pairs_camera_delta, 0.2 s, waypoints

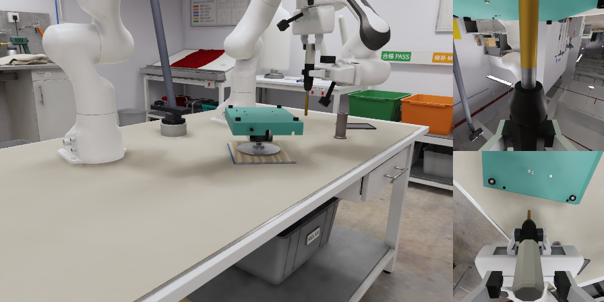R 261 -322 1150, 7 95 29, -27 -26 93, 55. L 257 -245 1172, -96 6 -28, 28 27 -92, 28. Camera 345, 2 -96 -28

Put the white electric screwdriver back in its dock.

R: position x=-1 y=-24 z=-7 rotation rx=-0.1 ry=+0.0 rz=+0.0 | L: position x=+0 y=+0 z=+0 grip=-27
